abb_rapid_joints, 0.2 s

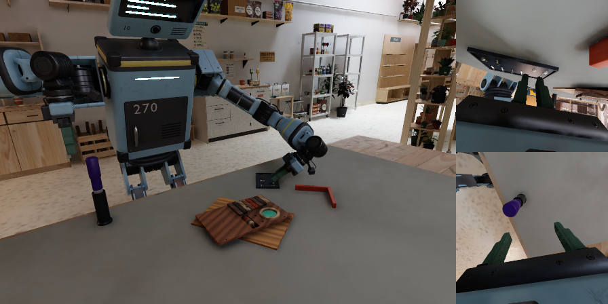R joints 118 77 -87 134 -81 96 -29, 338 -331 282, 0 0 -100, 100 -7 0, 85. L joints 63 44 -49 55 102 -105 54, 427 350 33, -48 -60 -64, 78 -63 0, 16. Torso joints 458. Base. Camera 1143 -336 472, -80 51 -31, 55 83 -3
T_ROB_R: MoveAbsJ [117.9,77.2,-87.0,133.8,-81.4,96.4,-28.7], vmax, fine, tool0;
T_ROB_R: g_MoveTo 85.2;
T_ROB_L: MoveAbsJ [62.6,43.8,-49.3,55.3,101.5,-105.1,54.5], vmax, fine, tool0;
T_ROB_L: g_MoveTo 16.2;
Set_torso [457.9];
Set_base [0.0,0.0,0.0];

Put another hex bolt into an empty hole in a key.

T_ROB_L: MoveAbsJ [62.6,43.4,-49.6,54.4,101.0,-105.1,53.9], vmax, fine, tool0;
Set_base [0.0,0.1,0.0];
